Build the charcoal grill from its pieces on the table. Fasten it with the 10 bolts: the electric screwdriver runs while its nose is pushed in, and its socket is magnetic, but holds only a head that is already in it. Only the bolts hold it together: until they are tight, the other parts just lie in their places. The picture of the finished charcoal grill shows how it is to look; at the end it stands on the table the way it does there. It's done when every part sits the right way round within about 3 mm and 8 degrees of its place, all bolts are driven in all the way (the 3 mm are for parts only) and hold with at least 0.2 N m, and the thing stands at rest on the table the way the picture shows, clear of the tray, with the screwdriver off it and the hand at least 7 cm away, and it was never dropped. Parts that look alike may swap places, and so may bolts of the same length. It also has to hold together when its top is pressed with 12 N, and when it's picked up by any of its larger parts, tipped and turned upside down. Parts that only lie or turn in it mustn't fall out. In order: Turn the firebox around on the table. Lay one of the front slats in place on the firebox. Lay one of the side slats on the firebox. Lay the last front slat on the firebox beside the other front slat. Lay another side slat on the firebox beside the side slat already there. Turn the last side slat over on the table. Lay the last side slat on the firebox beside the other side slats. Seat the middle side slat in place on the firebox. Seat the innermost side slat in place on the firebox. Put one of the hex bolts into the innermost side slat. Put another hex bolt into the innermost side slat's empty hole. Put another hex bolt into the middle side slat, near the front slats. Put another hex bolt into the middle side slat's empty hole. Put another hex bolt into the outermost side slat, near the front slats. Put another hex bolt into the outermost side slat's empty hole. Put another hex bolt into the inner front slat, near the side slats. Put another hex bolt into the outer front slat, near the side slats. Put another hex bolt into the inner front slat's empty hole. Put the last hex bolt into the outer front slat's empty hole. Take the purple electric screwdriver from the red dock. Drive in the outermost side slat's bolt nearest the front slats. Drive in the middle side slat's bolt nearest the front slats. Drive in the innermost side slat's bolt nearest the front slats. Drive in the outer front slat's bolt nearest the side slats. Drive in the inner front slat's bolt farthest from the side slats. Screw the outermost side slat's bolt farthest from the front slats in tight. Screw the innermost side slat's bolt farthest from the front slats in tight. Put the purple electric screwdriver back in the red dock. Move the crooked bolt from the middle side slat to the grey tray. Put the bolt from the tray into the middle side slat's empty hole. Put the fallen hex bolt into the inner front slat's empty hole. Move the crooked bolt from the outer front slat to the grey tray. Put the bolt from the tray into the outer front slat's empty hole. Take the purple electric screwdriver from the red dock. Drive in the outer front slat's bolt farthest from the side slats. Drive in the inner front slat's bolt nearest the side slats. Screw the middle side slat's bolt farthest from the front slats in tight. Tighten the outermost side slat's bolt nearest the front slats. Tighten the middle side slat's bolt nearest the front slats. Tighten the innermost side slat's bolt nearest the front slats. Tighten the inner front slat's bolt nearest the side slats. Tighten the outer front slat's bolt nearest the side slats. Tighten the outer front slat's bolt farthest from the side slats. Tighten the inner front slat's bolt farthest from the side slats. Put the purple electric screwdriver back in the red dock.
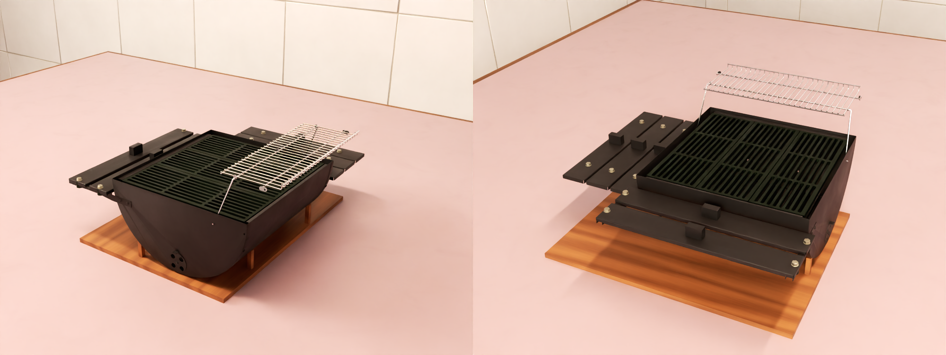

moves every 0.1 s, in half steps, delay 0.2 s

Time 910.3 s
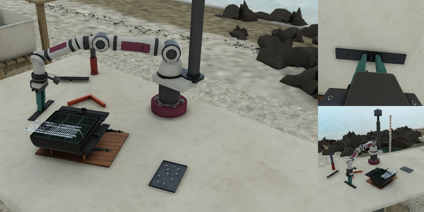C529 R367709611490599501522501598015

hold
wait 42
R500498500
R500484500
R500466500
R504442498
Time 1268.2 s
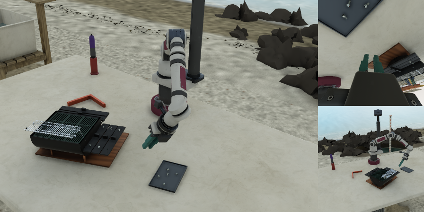C529 R496694513466588532408477468012

R557524435454544467503
R550528443461540472500
R531530463474526481500
R511528483488512490497
hold
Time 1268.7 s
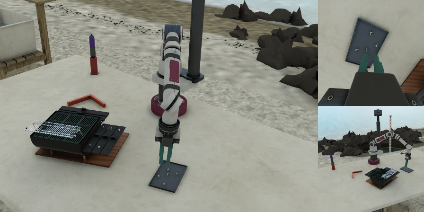C529 R511700497498600503401498511015

R500506500498500499497
hold
hold
hold
hold
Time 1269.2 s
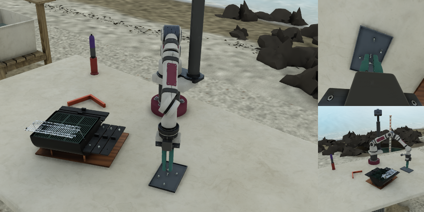C529 R511703496501600500401501513010

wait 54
R502504504
R502510510500502500500
R503518515500504500500
R503526521500506500500
R503526518
R502522510
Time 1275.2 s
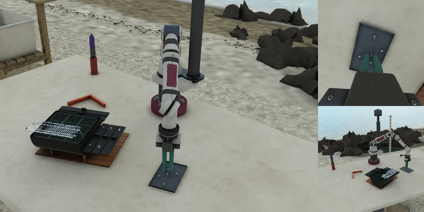C529 R512705498501600500401501515010

R500514503
R500508500
hold
hold
hold
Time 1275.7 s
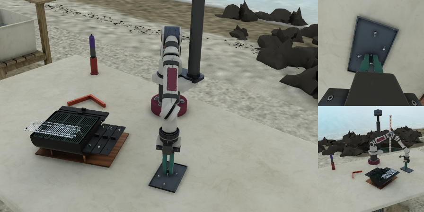C529 R512710500501600500401501516010

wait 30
R500502500
R500504500500500500497
hold
hold
hold
hold
hold
hold
hold
hold
hold
hold
hold
hold
hold
hold
hold
hold
hold
hold
hold
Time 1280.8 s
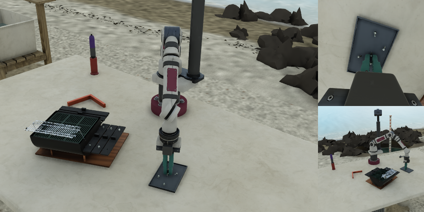C529 R512710500501600500401501516006

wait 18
R500498500
R499486502502498501500
R492472504505494504500
R474462507513478513500
R457460511522462521500
R446464515528452526500
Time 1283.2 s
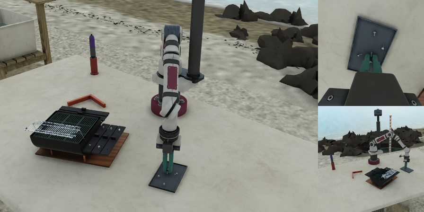C529 R511706501499600502401499513006

R439470517531446531500
R435476516533446532500
R435476516536446532500
R433476515537448534500
R434476513537450534500
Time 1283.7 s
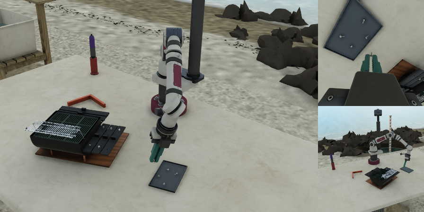C529 R495698505469593520409478465006

R434474513539450535500
R433472512540450536500
R431470511540452536500
R431470511542454537500
R433470509541454539500
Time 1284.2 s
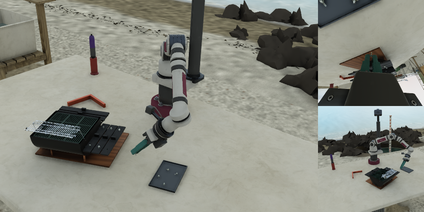C529 R478691508433570526443475421006

R433470509541456542500
R435480509539460540500
R441494505533464535500
R461510504521476522500
R481520505509490510500
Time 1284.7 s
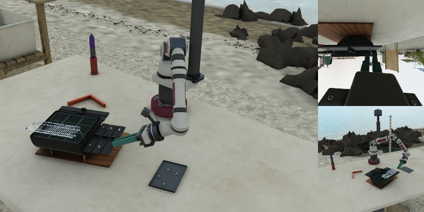C529 R460684510407535514484495401006

R493516502
R497506500
hold
hold
hold
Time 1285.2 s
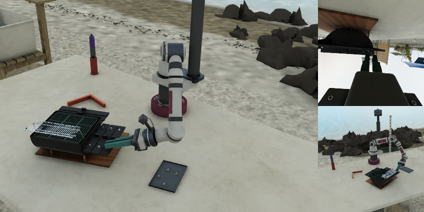C529 R456687511404527509491501400006

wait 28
R500502500
R500504500
R499504502
R500502503
R500502503
R500504500
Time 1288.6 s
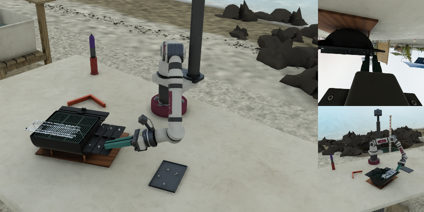C529 R455687511404527509491501400006

R500504500
R500504500
R500504500
R500504500
hold
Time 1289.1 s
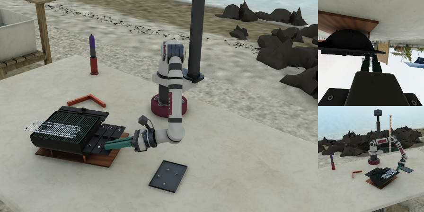C529 R456688511404527509491501400006

hold
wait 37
R500504500
hold
R500504500
R500502500
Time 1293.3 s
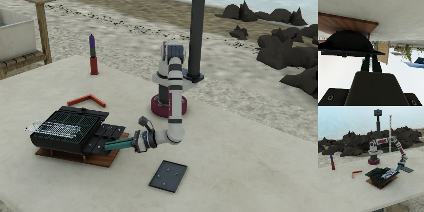C529 R456689511404527509491501400006

hold
hold
hold
hold
hold
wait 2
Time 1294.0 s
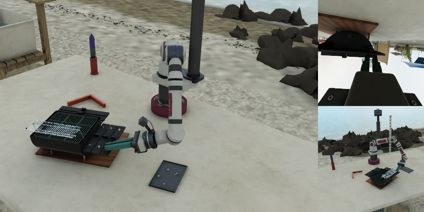C529 R456689511404527509491501400006

hold
hold
hold
hold
hold
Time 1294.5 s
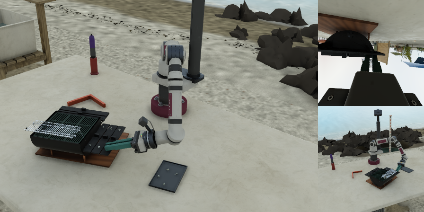C529 R456689511404527509491501400006

hold
hold
hold
hold
hold
